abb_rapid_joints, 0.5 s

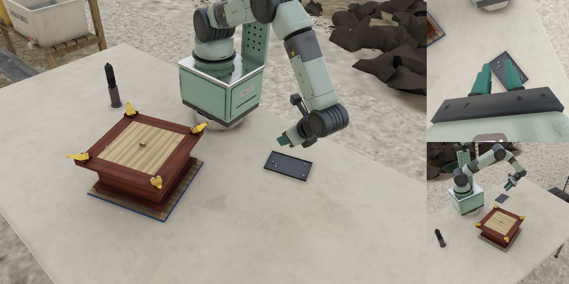R joints -70 57 3 82 2 82 -10, 114 377 920, -27 -60 -75, -96 21 19, 30. Camera 862 762 1583, -56 -52 -64, -68 73 0
MoveAbsJ [-70.0,57.0,3.4,81.9,2.0,82.1,-10.0], vmax, fine, tool0;
g_MoveTo 30.0;

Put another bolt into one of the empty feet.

MoveAbsJ [-79.3,77.6,3.4,57.7,7.0,97.1,7.6], vmax, fine, tool0;
